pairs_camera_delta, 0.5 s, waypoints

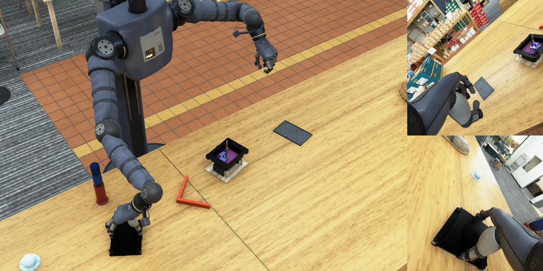R -275 346 1683, 0 74 67, -100 3 -3, 84, tips 15 -2 126, 24 97 126, 7 98 125, -10 43 56, -22 42 51. L 252 -275 2018, 0 74 67, -58 -55 60, 8, tips 17 -30 106, 18 -64 108, 6 -43 74, -10 -40 66, -21 -39 60. Base. Camera 1415, -1 -74 -67

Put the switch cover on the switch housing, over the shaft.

R: position x=+0 y=-17 z=-16 rotation rx=+0.1 ry=+0.0 rz=-0.1 grip=-15 thumb thumb_x=+3 thumb_y=+46 thumb_z=-4 index index_x=-1 index_y=-25 index_z=+1 middle middle_x=+0 middle_y=-23 middle_z=-2 ring ring_x=+0 ring_y=+0 ring_z=-1 little little_x=+1 little_y=+0 little_z=+0 | L: position x=+0 y=+0 z=+0 grip=-1 thumb thumb_x=+0 thumb_y=-1 thumb_z=+0 index index_x=+0 index_y=+0 index_z=+0 middle middle_x=+0 middle_y=+0 middle_z=+0 ring ring_x=+0 ring_y=+0 ring_z=+0 little little_x=+0 little_y=+0 little_z=+0 | base forward=+0 left=+0 turn_left=+0.0
